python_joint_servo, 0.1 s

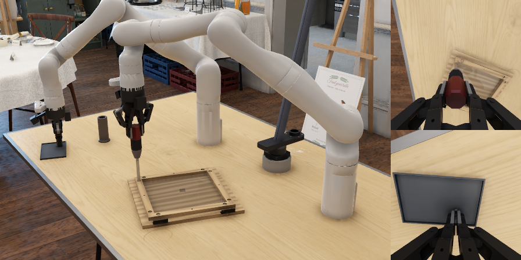R joints -32 54 -1 75 1 51 14, 560 -634 28, 0 0 -100, -29 -96 0, 2. L joints 44 52 -19 45 16 85 30, 467 -160 206, 1 1 -100, -100 -4 -1, 32. Camera 1166 1222 821, -52 -77 -37, -83 56 -2
right.servo_j([-0.553, 0.942, -0.011, 1.305, 0.013, 0.894, 0.242])
right.gripper.move(0.002)
left.servo_j([0.771, 0.913, -0.328, 0.790, 0.273, 1.476, 0.529])
left.gripper.move(0.032)

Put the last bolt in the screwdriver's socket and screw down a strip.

right.servo_j([-0.553, 0.945, -0.011, 1.307, 0.012, 0.891, 0.242])
right.gripper.move(0.001)
left.servo_j([0.771, 0.920, -0.328, 0.795, 0.274, 1.471, 0.529])
left.gripper.move(0.022)
